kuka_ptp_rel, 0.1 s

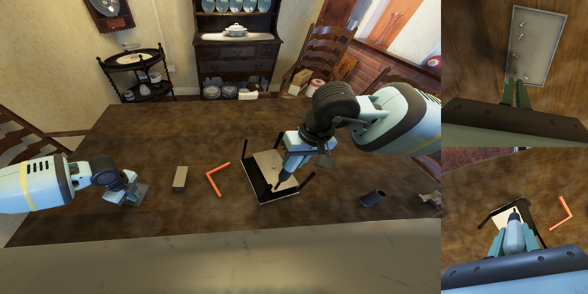R joints 96 57 -76 127 -92 97 -111, 378 -240 255, 1 0 -100, 0 100 0, 33. L joints 90 62 -106 109 70 -64 -55, 394 331 42, 0 0 -100, 95 -32 0, 7. Torso joints 476. Base. Camera 143 -5 632, 64 -4 -77, -6 -100 0

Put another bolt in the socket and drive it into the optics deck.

R: PTP_REL {A1 -0.13, A2 -0.33, A3 -0.33, A4 -0.06, A5 -0.46, A6 0.22, A7 0.24}
R: GRIP(22.3)
L: PTP_REL {A1 -0.01, A2 0.00, A3 0.00, A4 -0.05, A5 0.03, A6 0.02, A7 -0.05}
L: GRIP(8.5)
